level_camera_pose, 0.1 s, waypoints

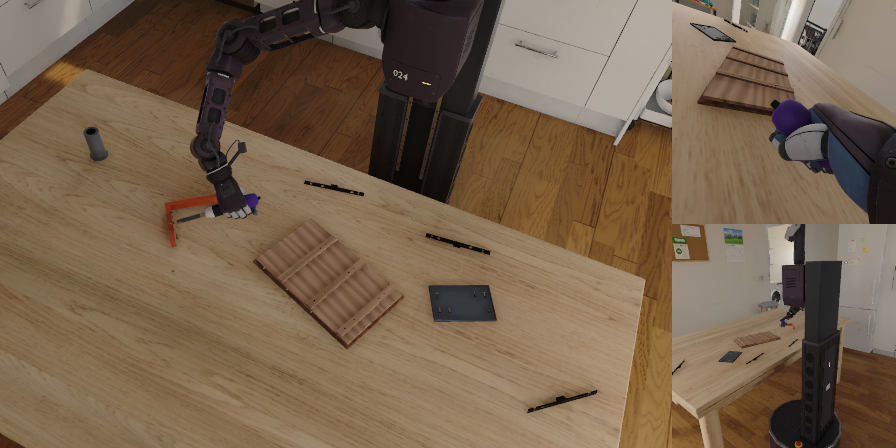R -153 1173 940, 35 94 3, 32 -9 -94, 0, tips 31 55 86, 16 28 62, 5 27 62, -7 24 57, -18 27 49. Base. Camera 1208, 4 79 62, 100 -6 0
R462793485535594503532491406000t500500500i500500500m500500500r500500500l500500500 B500500500

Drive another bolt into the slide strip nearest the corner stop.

R459802488523596512538503407000t498505496i501509479m500511485r499512489l502510492
